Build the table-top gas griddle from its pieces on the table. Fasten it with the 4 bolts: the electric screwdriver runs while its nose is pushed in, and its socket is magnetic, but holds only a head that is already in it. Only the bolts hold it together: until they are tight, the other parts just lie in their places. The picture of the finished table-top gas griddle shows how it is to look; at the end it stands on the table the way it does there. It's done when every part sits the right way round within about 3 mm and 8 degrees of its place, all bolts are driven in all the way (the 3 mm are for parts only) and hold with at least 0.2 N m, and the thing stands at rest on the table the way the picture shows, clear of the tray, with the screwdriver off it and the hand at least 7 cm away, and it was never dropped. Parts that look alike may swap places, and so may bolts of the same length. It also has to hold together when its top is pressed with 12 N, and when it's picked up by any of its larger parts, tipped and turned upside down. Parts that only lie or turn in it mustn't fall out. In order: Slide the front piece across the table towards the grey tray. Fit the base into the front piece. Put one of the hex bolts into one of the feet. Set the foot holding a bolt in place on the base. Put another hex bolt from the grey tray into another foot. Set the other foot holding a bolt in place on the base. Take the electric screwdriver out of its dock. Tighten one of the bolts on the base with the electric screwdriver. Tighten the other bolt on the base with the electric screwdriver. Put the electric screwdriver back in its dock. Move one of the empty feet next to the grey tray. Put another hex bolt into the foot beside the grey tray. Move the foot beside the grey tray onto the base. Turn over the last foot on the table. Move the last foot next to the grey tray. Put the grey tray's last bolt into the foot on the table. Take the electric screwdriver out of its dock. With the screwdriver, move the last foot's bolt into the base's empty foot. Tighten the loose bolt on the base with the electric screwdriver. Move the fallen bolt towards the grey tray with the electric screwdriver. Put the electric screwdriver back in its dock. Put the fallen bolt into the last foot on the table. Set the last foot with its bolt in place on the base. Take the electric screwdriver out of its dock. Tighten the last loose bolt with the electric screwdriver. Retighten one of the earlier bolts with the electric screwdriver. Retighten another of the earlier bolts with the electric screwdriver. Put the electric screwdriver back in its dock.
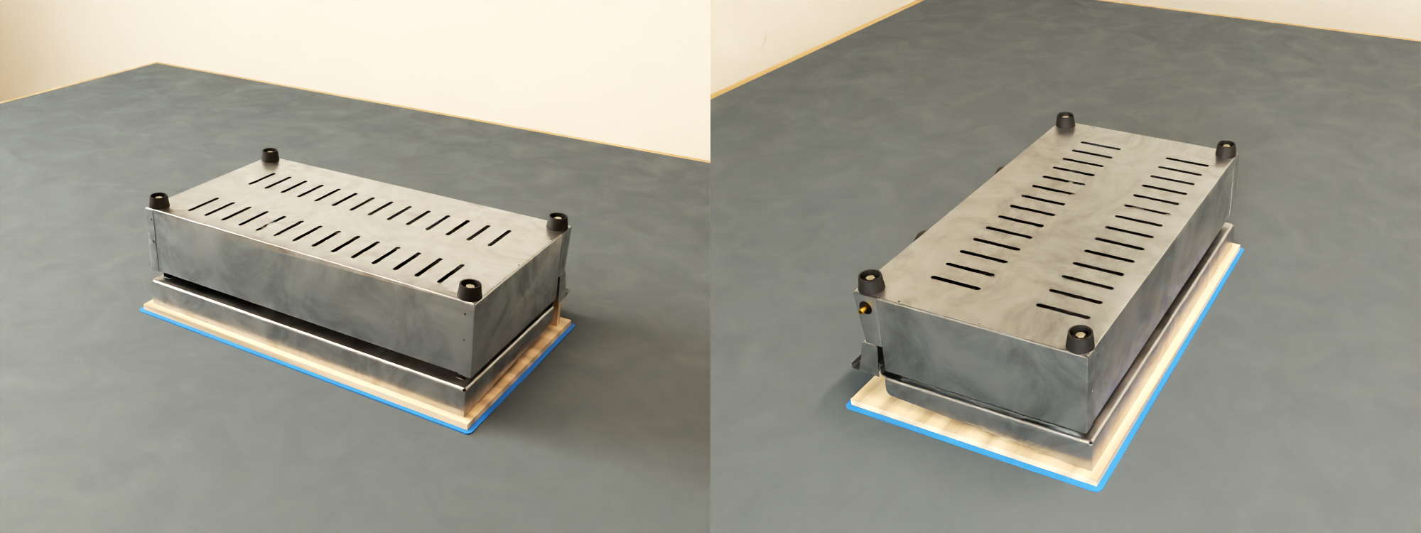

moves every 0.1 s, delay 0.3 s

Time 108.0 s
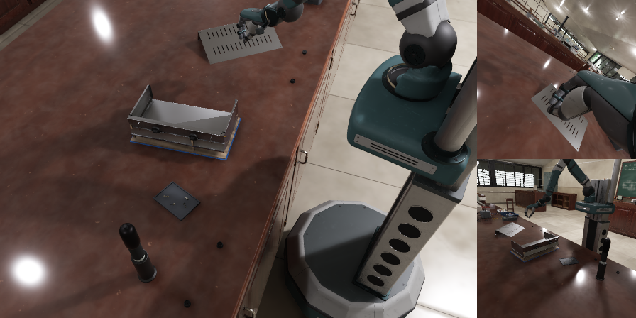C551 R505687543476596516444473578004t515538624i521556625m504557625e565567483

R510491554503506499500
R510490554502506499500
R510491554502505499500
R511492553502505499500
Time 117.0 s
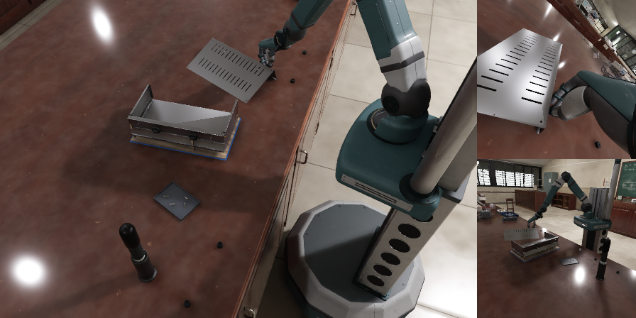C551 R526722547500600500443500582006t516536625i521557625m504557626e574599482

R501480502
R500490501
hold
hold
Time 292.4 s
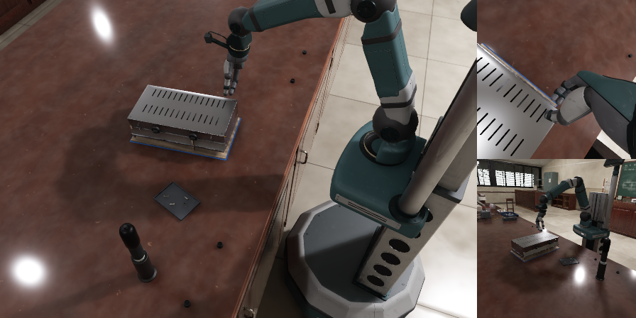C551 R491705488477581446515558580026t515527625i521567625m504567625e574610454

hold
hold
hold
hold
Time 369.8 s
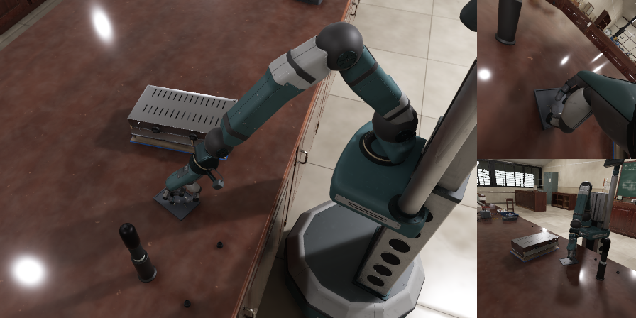C551 R462733401502599489400501493005t518533606i518561608m507544574e553621426

hold
hold
R500500500
hold
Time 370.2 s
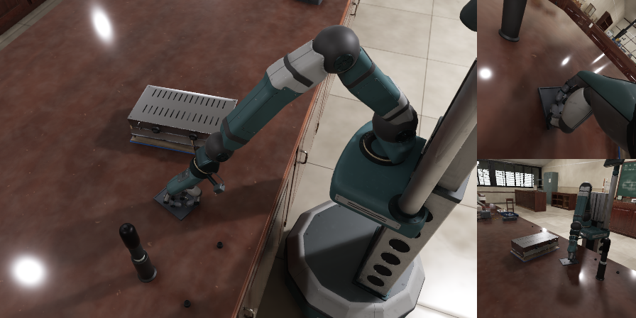C551 R462734401502599490400501492005t518533606i518561608m507544574e552622426

hold
R500501500
hold
R500501500
R500501500
hold
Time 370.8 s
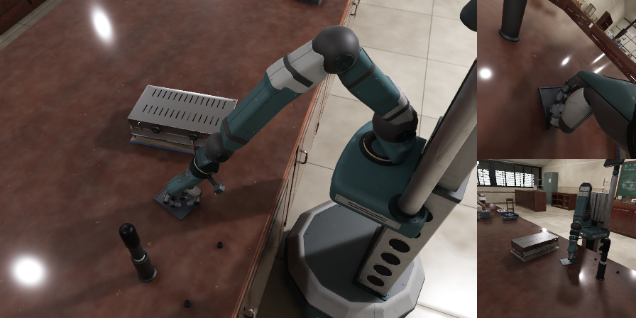C551 R462735401502599490400501492005t518533606i518561608m507544574e552622426

R500501500
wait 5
Ri499500500
hold
Rt499499500
hold
hold
Rt500499500
Ri499501501
hold
Rt501500500
hold
hold
Rt500505500i501495500
hold
Ri501495500
Ri500496500
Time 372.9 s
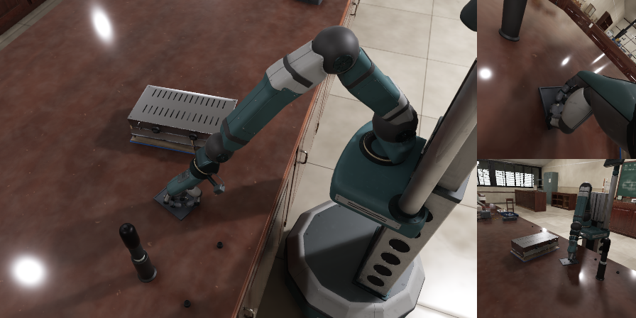C551 R462735400501599490400501492004t518533606i518560608m507544574e552622426

Ri500496500
R501501500t500496500i500496500
Rt500499500i500499500
Rt500502499i500499499m500500497
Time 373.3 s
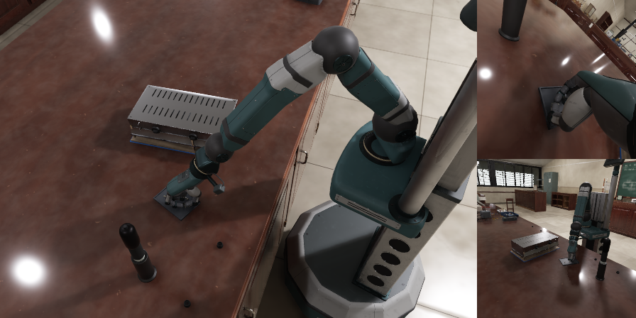C551 R462735400502599490400501492000t518537606i519554607m507544574e552622426

R500501500
Rm500500497
Ri500499500m500500497
Rm500500497
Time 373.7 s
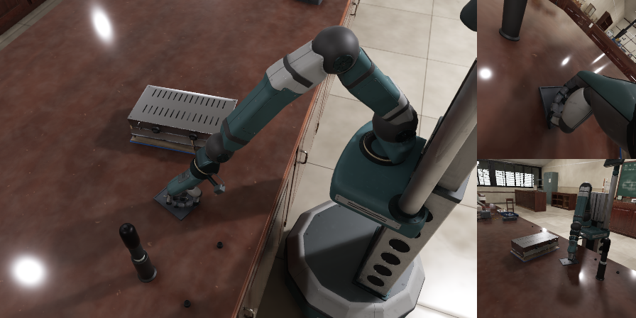C551 R462735400502599490400501492000t518538605i519552606m507544571e552622426

R500501500t500501500m500500497
Ri500499500
R500501500
hold
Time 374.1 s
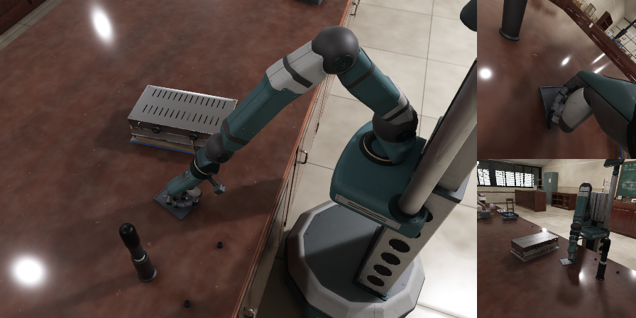C551 R462735400502599490400501492000t518538605i519552607m507544568e552622426

Rt500502500
hold
R500500500i500498500
R500498500
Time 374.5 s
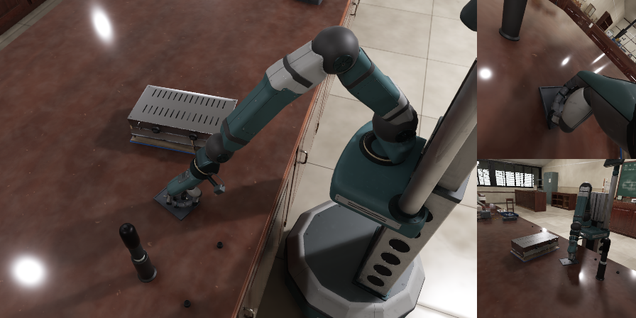C551 R462735400501599490400501492000t518538605i519551607m507544567e552622426

R500495500
R500493500t500502499
R500491500t500503499i501497498
R500491500
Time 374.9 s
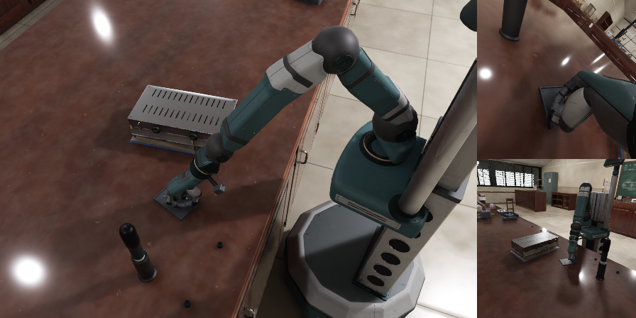C551 R462735400502599490400501492000t518538606i519551608m507544567e552622426

R500493500
hold
hold
hold
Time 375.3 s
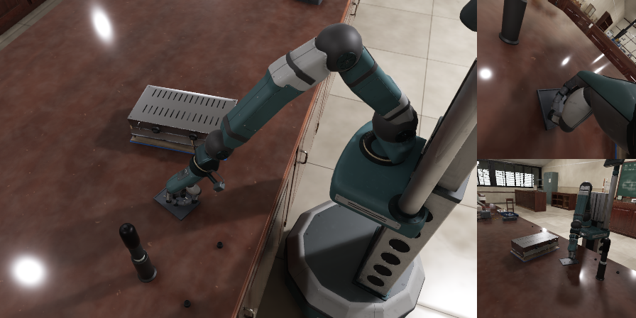C551 R462731400502599490400501492000t518539606i520551608m507544567e554620426

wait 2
R501500499499501500500
R507500493496504501500
R514501487492507501500
R520500481489510502500
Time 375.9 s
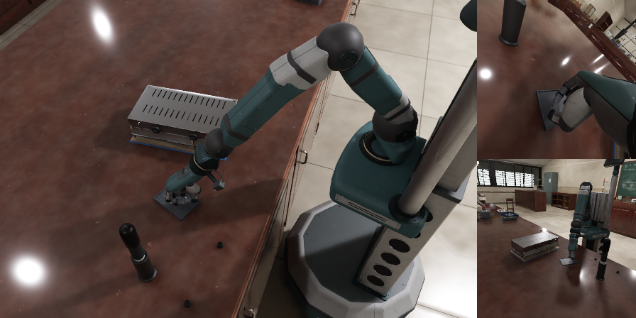C551 R462731400502599489400501492000t518539606i520551608m507544567e554620426

R523500478486511502500
R524500476485511501500t500502499
R523502477485511500500
R521504478486509500500
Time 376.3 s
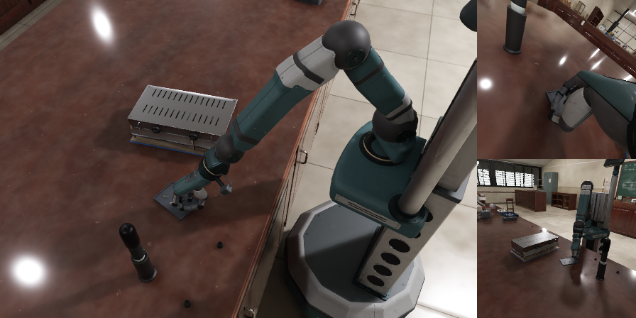C551 R470731392496596472400498507000t518539606i520551608m507544567e558618424

R517506481488507500500
R510508487493504500500
R504510495
R501507499
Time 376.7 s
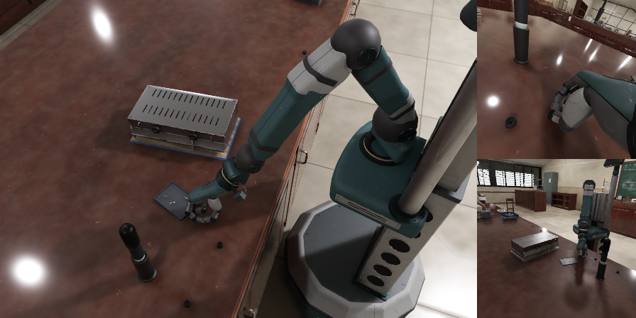C551 R478732383492589456402500519000t518539606i520551608m507544567e561616422

hold
hold
hold
hold
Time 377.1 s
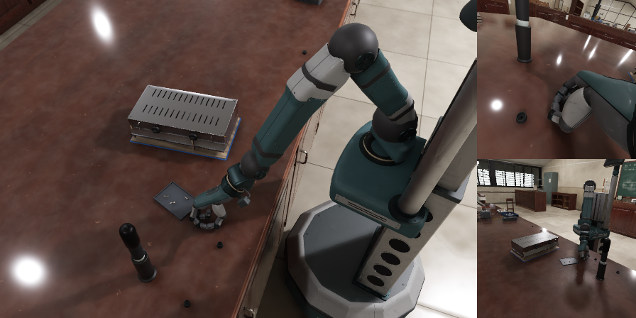C551 R478735382492589455402501520000t518539606i520551608m507544567e559618421

R500500500
hold
R500501500
hold
R500501500
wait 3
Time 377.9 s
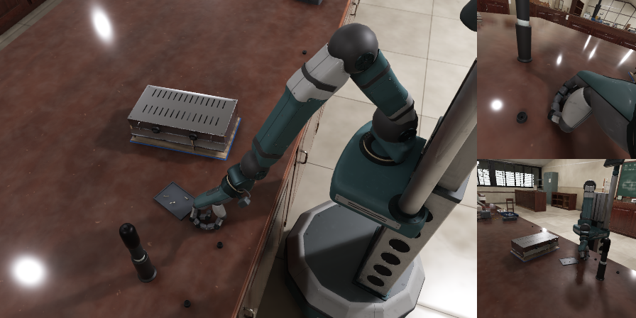C551 R478735382492589455402501520000t518539606i520551608m507544567e559618421

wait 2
Rt500501500i500499500
Rt500499500i500501500
Rt500497500i500503500
Rt500495500i500505500
Rt500492501i499510500m500500503
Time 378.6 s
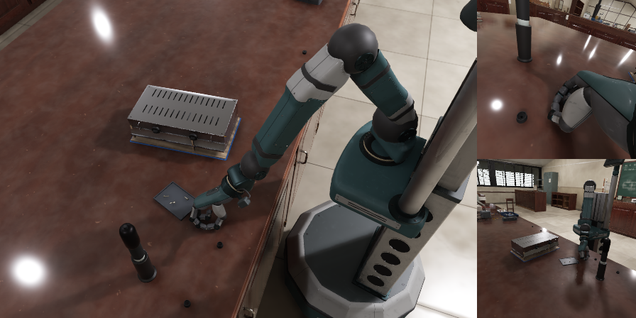C551 R478735382492589455402501520000t518538606i520551608m507544567e559618421

Rt500496500m500500505
Ri499505500m500500505
Ri499501500m499500504
Ri499500500
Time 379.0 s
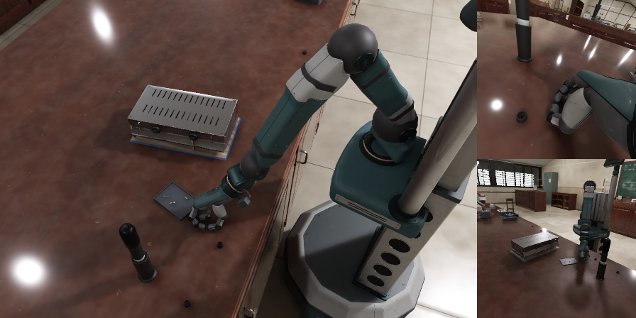C551 R478735382492589455402501520005t518532607i519559608m507544569e559618421

hold
Rm500500501
hold
hold
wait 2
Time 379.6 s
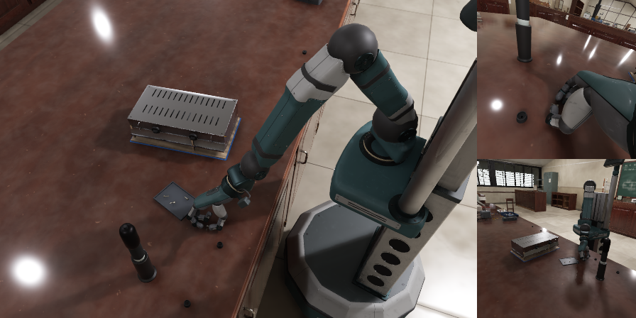C551 R478735382492589455402501520006t518532606i518562608m506543574e559618421

hold
R500496501
R501492504499501500500
R502487509499503500500
R504486514499504500500
R504487515499503501500
R503490513499503501500
R501494508
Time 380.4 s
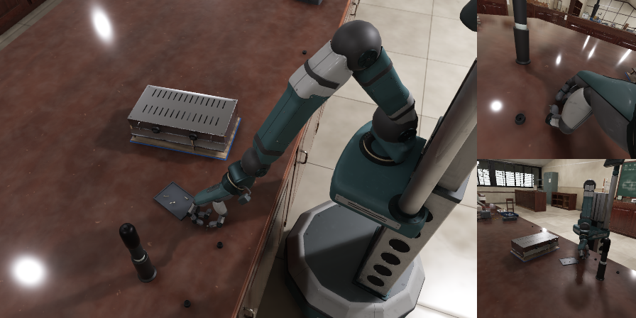C551 R479731385490588454403501523006t518532606i518562608m506543574e563615423

R500498503
hold
hold
hold
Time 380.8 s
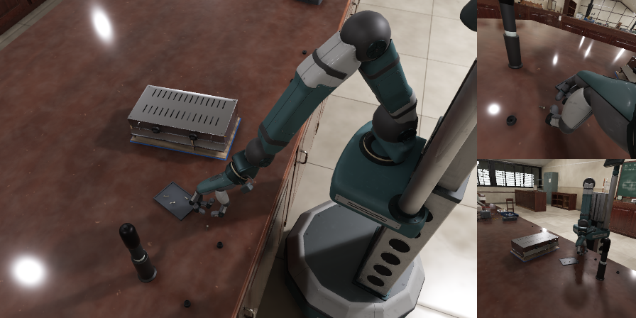C551 R480728389488588454403500526006t518532606i518562608m506543574e565613425

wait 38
R500503497
R499508492500498500500
R498512488
R497513487500497499500
R498511490
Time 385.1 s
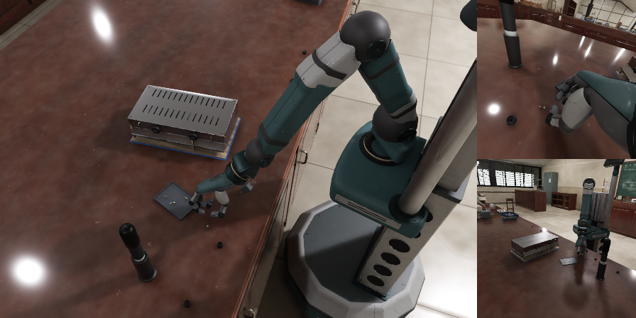C551 R479729388488588454403500525006t518532606i518562608m506543574e564614424

R499510495500499500500
R500507499
hold
hold
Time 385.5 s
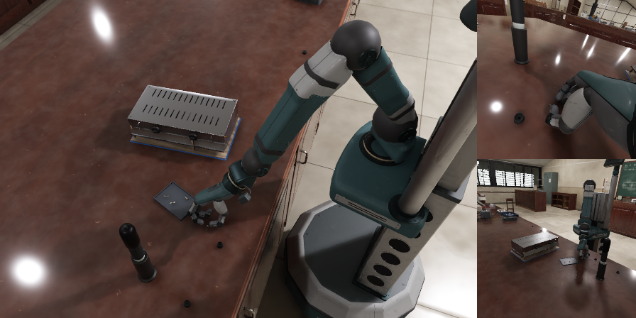C551 R478735384490588454402501522006t518532606i518562608m506543574e560617421

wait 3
R500500499
R500501499
hold
hold
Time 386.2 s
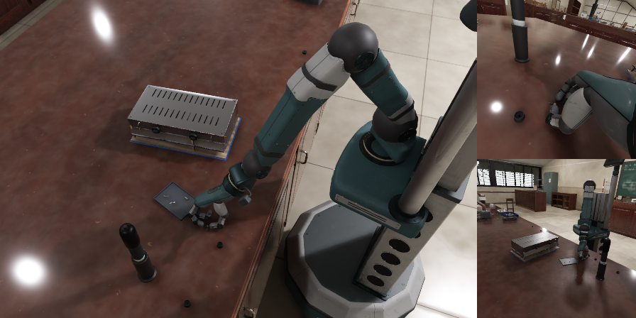C551 R479735384490588454402501522006t518532606i518562608m506543574e559617421

R500501500
hold
hold
R501501500
hold
hold
Ri500500501
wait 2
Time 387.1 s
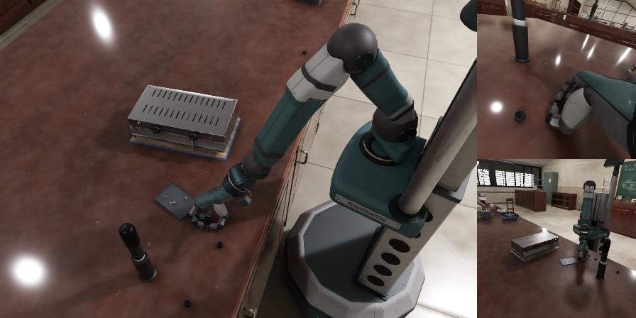C551 R479735383490588454402500522006t518532606i518562608m506543574e559618421

hold
hold
hold
hold
hold
Ri499501500
hold
hold
R500500500i499500501
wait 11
R500499500
hold
hold
R499500500i500500499
R499501500
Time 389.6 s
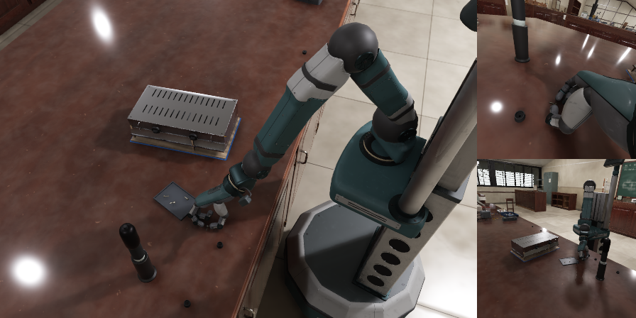C551 R479735383490588454402501522006t518532606i518562608m506543574e559617421

hold
hold
hold
hold
hold
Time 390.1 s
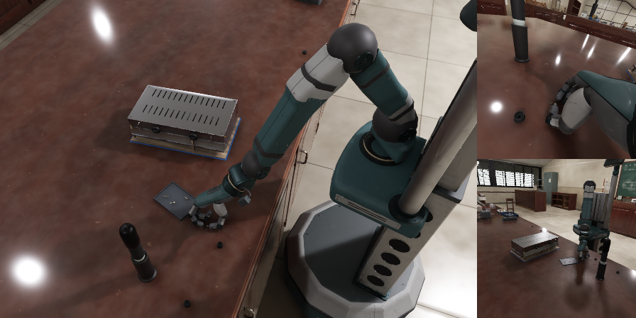C551 R478735383490588454402500522006t518532606i518563607m506543574e559618421

hold
R501501500
hold
R500502500i500499501
R500501500
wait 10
Ri500501500
hold
hold
Ri499500500
hold
hold
R501500500
hold
hold
R501500499
R501501499i500500501
hold
hold
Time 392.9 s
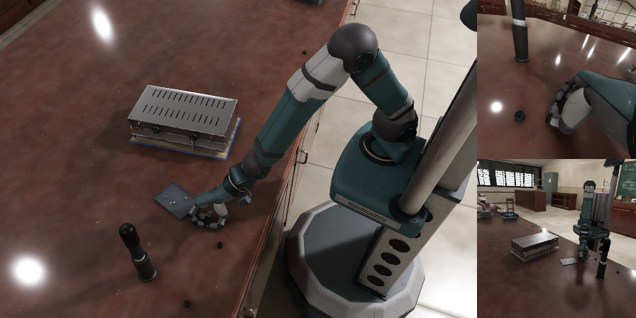C551 R479735383490588454402501522006t518532606i518562608m506543574e559618421

R500502499i499500501
hold
hold
hold
hold
R500501499
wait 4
R500500499
hold
hold
Ri500501500
hold
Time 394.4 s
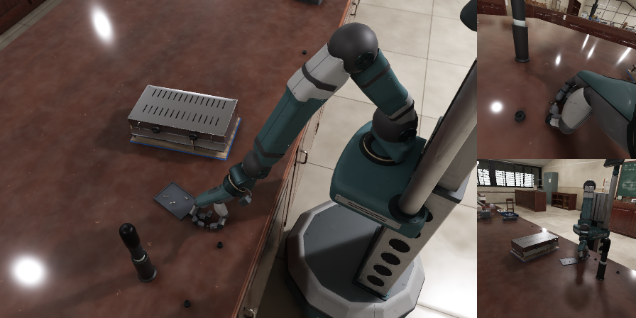C551 R479735383490588454402501522006t518532606i518562608m506543574e559618421

hold
hold
hold
Ri500500499
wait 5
Rt499505501i500496501
hold
Rt500504500i501495500
R501501500i501495500
Ri500495500
Rt500496500i500495500
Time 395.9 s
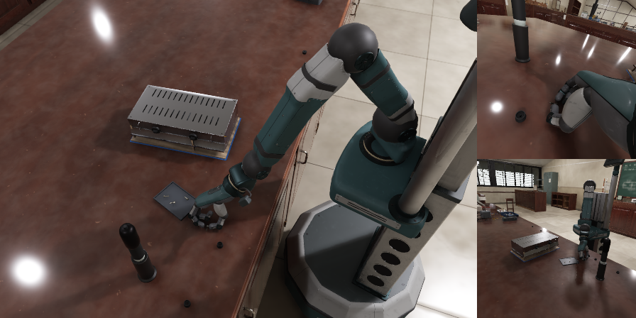C551 R479735383490588454402501522000t517536607i518559608m506543574e559618421

R500501500t500497500i500499500
Rt500500499i500499499m500500499
Ri500499499m500500498
Rm500500497
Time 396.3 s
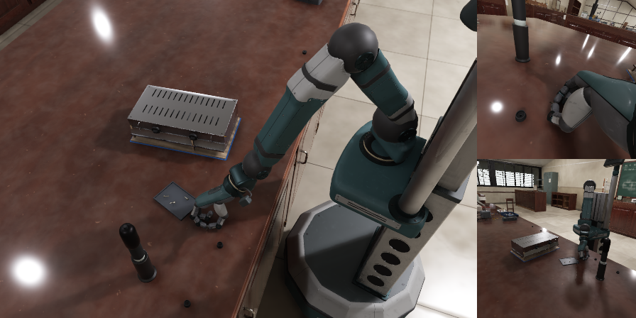C551 R479735383490588454402501522000t518535606i519554608m506543574e559618421

Rt500501500
Rm500500498
R500501500
hold
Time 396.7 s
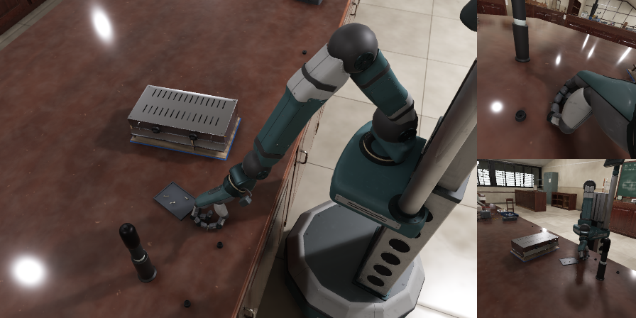C551 R479736383490588454402501522000t518536606i519554607m506543571e559618421

Rt500501500
hold
hold
hold
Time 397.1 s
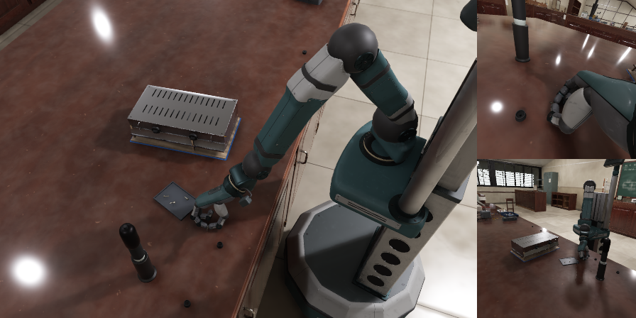C551 R479736383490588454402501522000t518536606i519554607m506543570e559618421

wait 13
R500500500
R500498500
R499496500
R499494500
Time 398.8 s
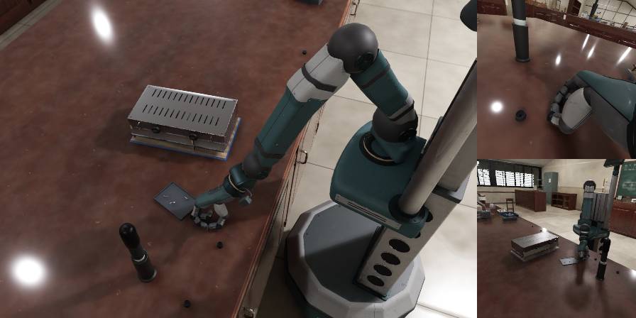C551 R479736383490588454402501522000t518536606i519554607m506543570e559618421

R500493500
R500493500
R500494500
R500496500
